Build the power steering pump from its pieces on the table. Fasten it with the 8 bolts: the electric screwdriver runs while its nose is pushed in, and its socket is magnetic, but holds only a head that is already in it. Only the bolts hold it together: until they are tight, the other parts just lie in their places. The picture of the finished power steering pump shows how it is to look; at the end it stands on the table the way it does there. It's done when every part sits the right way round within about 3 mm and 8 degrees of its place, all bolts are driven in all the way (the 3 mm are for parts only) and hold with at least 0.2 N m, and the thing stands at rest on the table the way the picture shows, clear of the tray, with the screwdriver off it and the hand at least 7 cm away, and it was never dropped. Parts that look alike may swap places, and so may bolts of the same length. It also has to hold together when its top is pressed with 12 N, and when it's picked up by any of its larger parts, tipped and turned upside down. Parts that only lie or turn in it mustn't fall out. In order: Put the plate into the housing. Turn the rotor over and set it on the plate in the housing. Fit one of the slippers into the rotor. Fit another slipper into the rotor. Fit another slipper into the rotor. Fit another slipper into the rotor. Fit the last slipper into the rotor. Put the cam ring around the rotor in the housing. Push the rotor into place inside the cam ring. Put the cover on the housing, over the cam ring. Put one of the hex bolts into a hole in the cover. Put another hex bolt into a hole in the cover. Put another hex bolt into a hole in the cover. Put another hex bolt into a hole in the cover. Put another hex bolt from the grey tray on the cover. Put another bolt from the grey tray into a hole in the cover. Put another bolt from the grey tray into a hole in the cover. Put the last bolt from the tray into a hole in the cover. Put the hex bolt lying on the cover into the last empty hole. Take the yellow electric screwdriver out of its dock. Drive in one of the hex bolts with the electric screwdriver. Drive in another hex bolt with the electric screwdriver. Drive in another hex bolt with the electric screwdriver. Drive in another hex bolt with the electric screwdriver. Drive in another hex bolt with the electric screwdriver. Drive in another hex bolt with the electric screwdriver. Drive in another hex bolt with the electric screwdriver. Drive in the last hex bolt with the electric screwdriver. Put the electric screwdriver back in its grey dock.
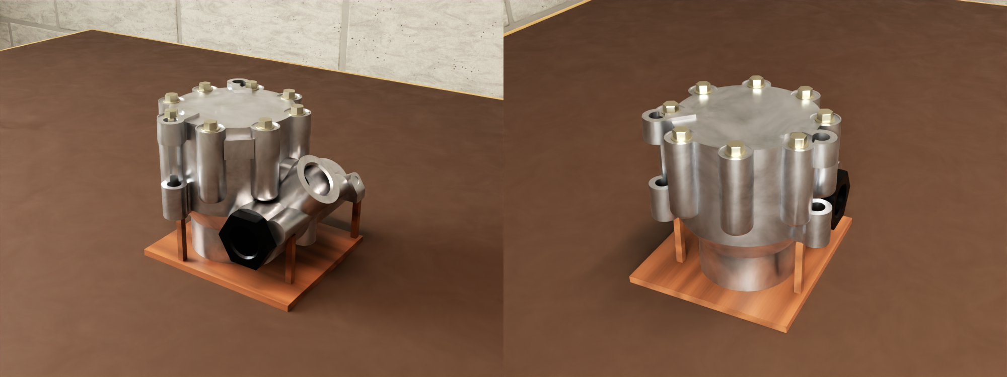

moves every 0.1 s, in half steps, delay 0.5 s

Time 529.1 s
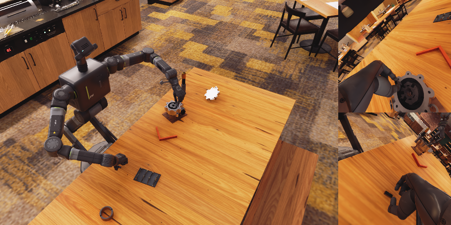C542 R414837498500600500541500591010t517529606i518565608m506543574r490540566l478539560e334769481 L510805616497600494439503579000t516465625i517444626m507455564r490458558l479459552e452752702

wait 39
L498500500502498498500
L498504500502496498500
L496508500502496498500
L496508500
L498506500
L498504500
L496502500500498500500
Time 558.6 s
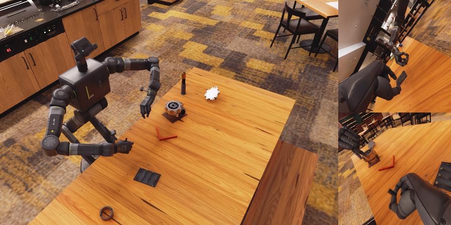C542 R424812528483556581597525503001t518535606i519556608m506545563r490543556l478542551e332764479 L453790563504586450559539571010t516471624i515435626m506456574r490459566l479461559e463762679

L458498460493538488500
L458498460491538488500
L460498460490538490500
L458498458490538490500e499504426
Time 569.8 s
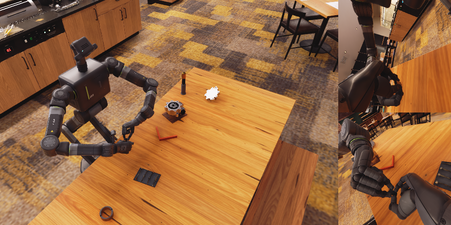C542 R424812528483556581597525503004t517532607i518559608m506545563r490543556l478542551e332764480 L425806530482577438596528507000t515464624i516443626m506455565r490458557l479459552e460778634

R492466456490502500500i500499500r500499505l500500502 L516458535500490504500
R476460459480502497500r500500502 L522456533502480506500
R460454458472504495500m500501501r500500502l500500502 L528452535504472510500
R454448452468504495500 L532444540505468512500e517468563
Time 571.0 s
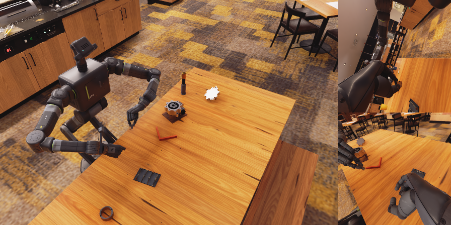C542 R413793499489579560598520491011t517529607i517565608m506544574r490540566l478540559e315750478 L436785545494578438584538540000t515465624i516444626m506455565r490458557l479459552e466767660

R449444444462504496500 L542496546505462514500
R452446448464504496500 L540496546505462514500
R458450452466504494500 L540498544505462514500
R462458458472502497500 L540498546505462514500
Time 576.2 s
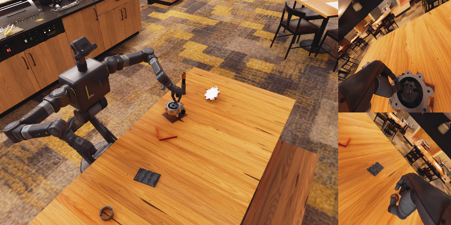C542 R387767466500600500597500477011t517529607i517565608m506544574r490540566l479539560e290742485 L509805623502600495401503511000t516465624i516444626m506455565r490458557l479459552e452752702

hold
hold
hold
hold
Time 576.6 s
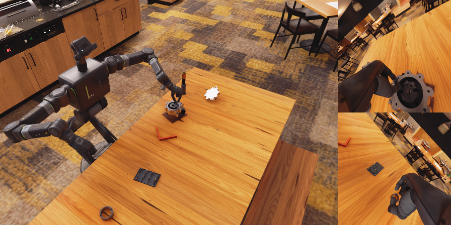C542 R387767466500600500597500477011t517529607i517565608m506544574r490540566l479539560e290742485 L509805623502600495401503511000t515465624i516444626m506455565r490458557l479459552e452752702

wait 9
Li501508497
hold
hold
hold
hold
hold
hold
hold
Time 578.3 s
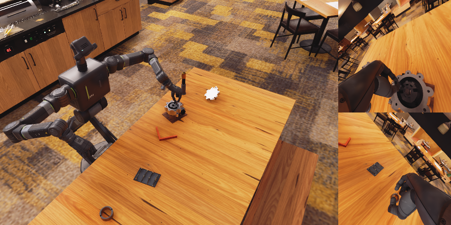C542 R387767466500600500597500477011t517529607i517565608m506544574r490540566l479539560e290742485 L509805623502600495401503511000t515465625i516444626m506455565r490458557l479459552e452752702

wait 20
Li501507498
hold
hold
Lt501492497i501508497
hold
Lt501492498
hold
L500500500
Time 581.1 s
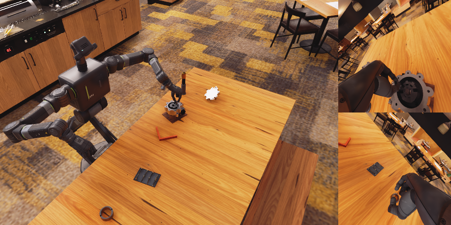C542 R387767466500600500597500477011t517529607i517565608m506544574r490540566l479539560e290742485 L509805623502600495401503511000t515464625i516444626m506455565r490458557l479459552e452752702

L502504500498496498500
L504508500498494496500
L502508502500496496500
L502506502
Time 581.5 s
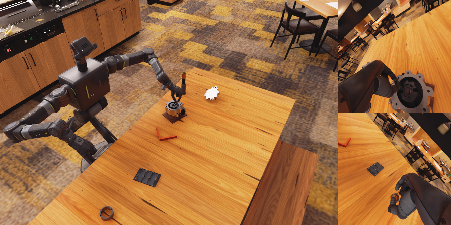C542 R387767466500600500597500477011t517529607i517565608m506544574r490540566l479539560e290742485 L509805623502600495401503511000t515465624i516444626m506455565r490458557l479459552e452752702

L500504500
L500504500
L500502498500498500500
L500500498500494500500
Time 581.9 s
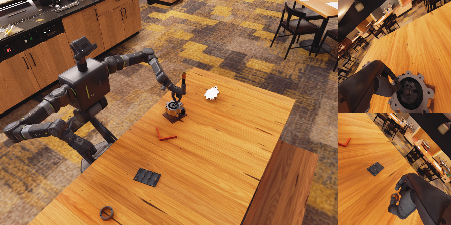C542 R387767466500600500597500477011t517529607i517565608m506544574r490540566l479539560e290742485 L509807623504600494400504508000t515465625i516444626m506455565r490458557l479459552e452753702

L500498496500490500500
L500498498500486500500
L500498498498480502500
L500498500500476502500
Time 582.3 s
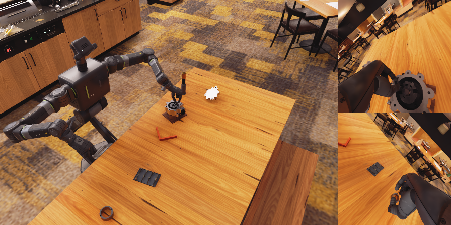C542 R387767466500600500597500477011t517529607i517565608m506544574r490540566l479539560e290742485 L509808623504600494400505508000t515465625i516444626m506455565r490458557l479459552e452753702

L500498500500474502500
L500498500500476502500
L498498502500476502500
L498500500500478500500
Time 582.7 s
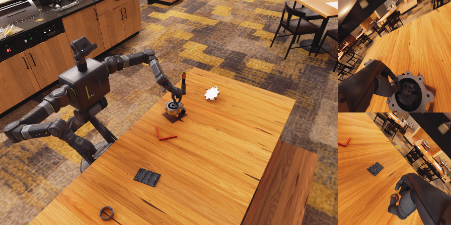C542 R387767466500600500597500477011t517529607i517565608m506544574r490540566l479539560e290742485 L509808622504600494400504499000t515465625i516444626m506455565r490458557l479459552e454754699

L498498500500480500500
L498498500500482502500
L498498502500482502500
L496498500500484500500
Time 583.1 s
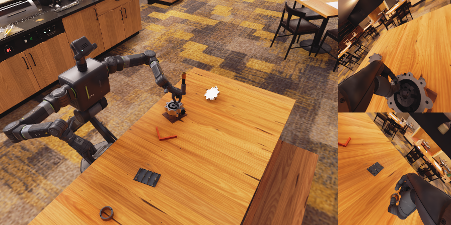C542 R387767466500600500597500477011t517529607i517565608m506544574r490540566l479539560e290742485 L509808622504600495402503482000t515465625i516444626m506455565r490458557l479459552e456755696

hold
L498498500
hold
Li501507498
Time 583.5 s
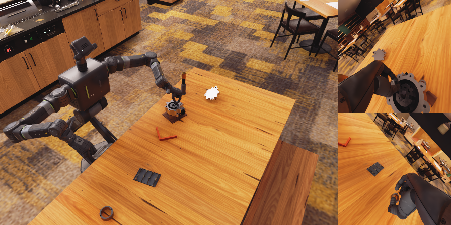C542 R387767466500600500597500477011t517529607i517565608m506544574r490540566l479539560e290742485 L509808622504600495405502469000t515465625i516444626m506455565r490458557l479459552e458756693

hold
hold
Lt501492497i501508497
hold
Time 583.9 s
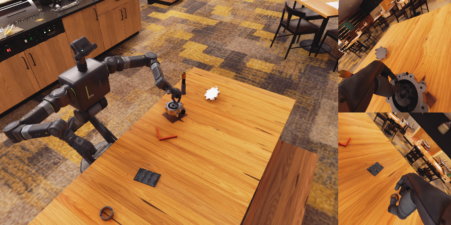C542 R387767466500600500597500477011t517529607i517565608m506544574r490540566l479539560e290742485 L509808622504600495406502465000t515465625i516444626m506455565r490458557l479459552e458757692

hold
Li501508498
hold
hold
hold
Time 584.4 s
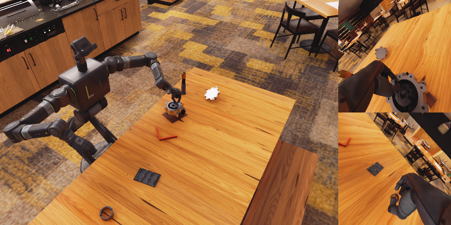C542 R387767466500600500597500477011t517529607i517565608m506544574r490540566l479539560e290742485 L509808622504600495406502465000t515464624i516444626m506455565r490458557l479459552e458757692

hold
hold
hold
hold
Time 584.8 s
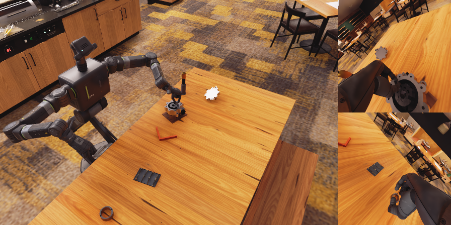C542 R387767466500600500597500477011t517529607i517565608m506544574r490540566l479539560e290742485 L509808622504600495406502465000t515464624i516443626m506455565r490458557l479459552e458757692

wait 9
Lt500493498
hold
hold
hold
Lt501492498
hold
hold
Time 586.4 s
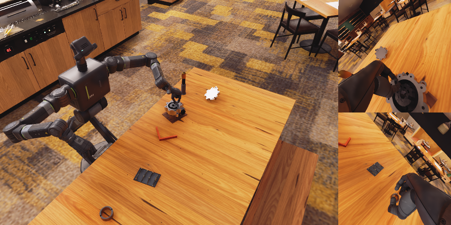C542 R387767466500600500597500477011t517529607i517565608m506544574r490540566l479539560e290742485 L509808622504600495406502465000t515464624i516443626m506455565r490458557l479459552e458757692

Li502509497
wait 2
L498502500498498502500i501508497
L496504500496496506500
L496506502496496508500
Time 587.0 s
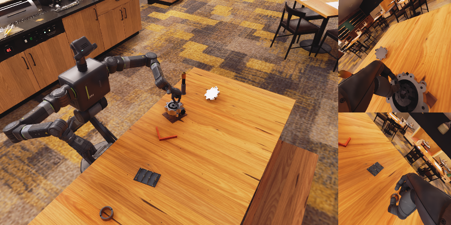C542 R387767466500600500597500477011t517529607i517565608m506544574r490540566l479539560e290742485 L509808622504600495406502465000t515464624i516443626m506455565r490458557l479459552e458757692

L496506502496498506500
L496508502498500504500
L496508500
L496506500500500500500
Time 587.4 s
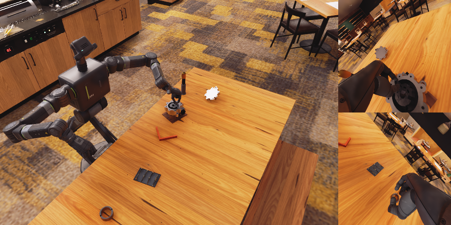C542 R387767466500600500597500477011t517529607i517565608m506544574r490540566l479539560e290742485 L508808622503600494407501464000t515464624i516444626m506455565r490458557l479459552e458757692

L496506500500500496500
L496504500
Lt502492498
hold
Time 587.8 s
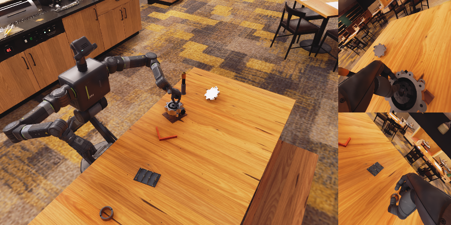C542 R387767466500600500597500477011t517529607i517565608m506544574r490540566l479539560e290742485 L507810622500600492407497464000t515464624i516444626m506455565r490458557l479459552e458757692

hold
hold
hold
hold
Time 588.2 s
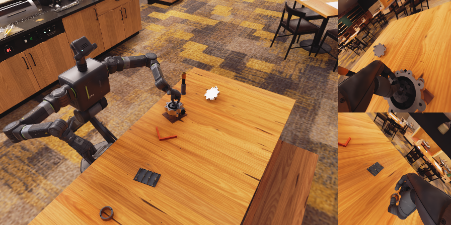C542 R387767466500600500597500477011t517529607i517565608m506544574r490540566l479539560e290742485 L507811622502600493407499463000t515464624i516444626m506455565r490458557l479459552e458758692

hold
hold
hold
hold
hold
